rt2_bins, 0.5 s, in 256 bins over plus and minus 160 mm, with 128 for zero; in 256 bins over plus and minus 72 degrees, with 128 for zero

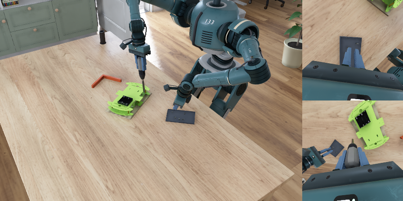R 464 -27 245, 0 16 -99, 21 -97 -16, 31. L 379 160 83, 1 -39 -92, -76 -60 24, 10. Base. Camera 1107 1067 1017, -43 -67 -61, -84 54 0

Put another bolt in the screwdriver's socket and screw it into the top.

0 139 119 111 114 129 111 254 103 151 110 160 131 178 231 128 128 128
